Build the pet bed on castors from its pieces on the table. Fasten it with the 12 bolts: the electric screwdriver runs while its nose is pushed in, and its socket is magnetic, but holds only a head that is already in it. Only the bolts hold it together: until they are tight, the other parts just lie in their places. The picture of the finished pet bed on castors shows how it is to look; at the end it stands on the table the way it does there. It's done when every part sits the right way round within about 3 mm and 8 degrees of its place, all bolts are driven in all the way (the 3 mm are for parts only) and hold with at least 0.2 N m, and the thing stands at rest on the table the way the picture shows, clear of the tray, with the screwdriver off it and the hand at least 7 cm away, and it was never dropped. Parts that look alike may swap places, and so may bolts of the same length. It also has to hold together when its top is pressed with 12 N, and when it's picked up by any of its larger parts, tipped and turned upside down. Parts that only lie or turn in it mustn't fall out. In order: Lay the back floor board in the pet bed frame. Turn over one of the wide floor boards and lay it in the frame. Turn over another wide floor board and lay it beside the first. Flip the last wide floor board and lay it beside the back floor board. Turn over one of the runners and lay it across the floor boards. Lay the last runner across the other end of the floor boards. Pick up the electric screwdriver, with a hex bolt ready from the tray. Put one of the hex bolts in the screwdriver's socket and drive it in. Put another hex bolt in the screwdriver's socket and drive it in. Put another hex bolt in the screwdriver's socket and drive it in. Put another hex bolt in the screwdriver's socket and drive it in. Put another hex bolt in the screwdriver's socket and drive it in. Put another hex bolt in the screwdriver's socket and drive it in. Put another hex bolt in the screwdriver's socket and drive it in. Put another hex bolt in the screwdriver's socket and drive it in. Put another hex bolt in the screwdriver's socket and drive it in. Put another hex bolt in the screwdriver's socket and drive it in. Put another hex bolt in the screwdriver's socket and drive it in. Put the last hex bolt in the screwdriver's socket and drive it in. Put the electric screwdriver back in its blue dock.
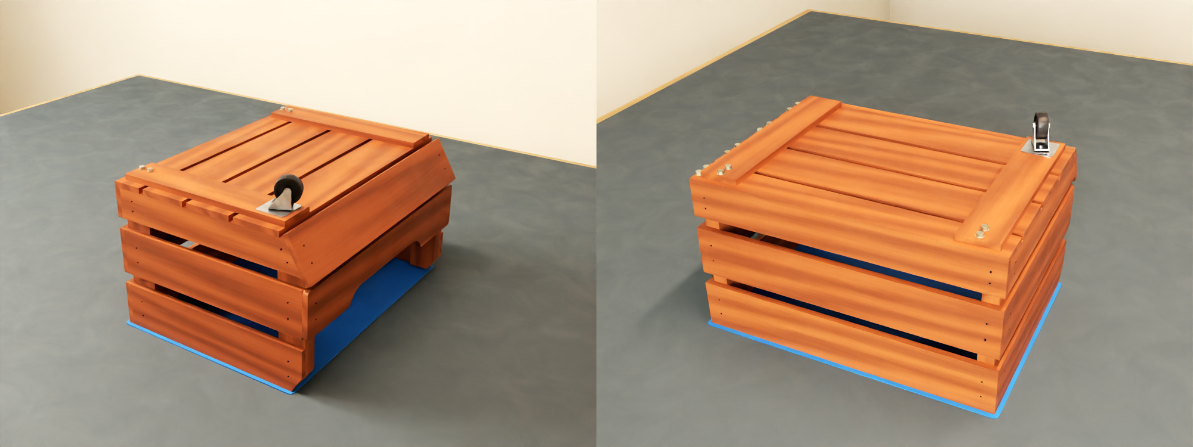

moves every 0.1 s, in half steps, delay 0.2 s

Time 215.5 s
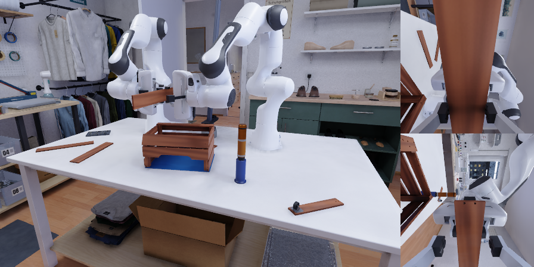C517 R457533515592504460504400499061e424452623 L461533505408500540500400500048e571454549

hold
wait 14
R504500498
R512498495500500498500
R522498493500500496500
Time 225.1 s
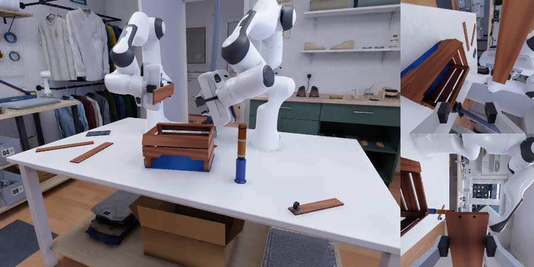C517 R466528515599514499514401500049e420454614 L502543474431547555464412530049e576456540

R503508514495436518500 L583546441476520473500
R503512512493436518500e470536430 L583550441478520475500
R505514512491436517500 L583552445477518477500
R503514512491436515500 L583556449477516479500
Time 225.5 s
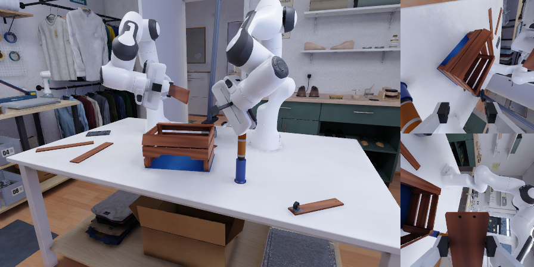C517 R467530518586528542526404512049e414460600 L519552461449567554454426550049e575459534

R503514512489436515500 L581556451477516481500
R505516510487436513500 L583556451479516481500e489514479
R504516506485436511500 L583556453477516483500
R504518506483434511500 L583556453477516483500
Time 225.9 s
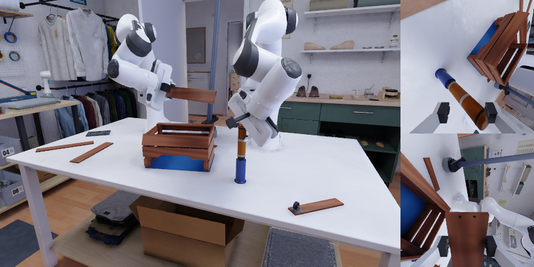C517 R467533520556541572526409533049e413468588 L537564451465581547452442566049e574461529

R506518506481434509500 L583558455477514483500
R508518504482436505500 L582560457477514485500
R510518501482436503500 L584560459477514487500
R510520501480436503500 L586562459477514487500
